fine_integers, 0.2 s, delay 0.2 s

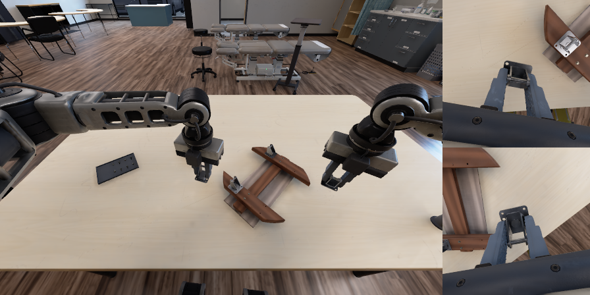R 377 -261 178, 0 0 -100, -47 -88 0, 25. L 390 85 150, 0 0 -100, -23 -97 0, 25. Base. Head 5 45. Camera 121 7 522, 70 6 -71, 9 -100 0
37714,-26142,17759,-30485,7539,-13,2460,38972,8489,15011,-31182,3602,66,2459,0,0,0,886,7846

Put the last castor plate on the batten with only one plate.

37700,-26142,17787,-30478,7538,-13,30,37185,261,13729,-31031,-4651,54,0,-5,-2,1,882,7847
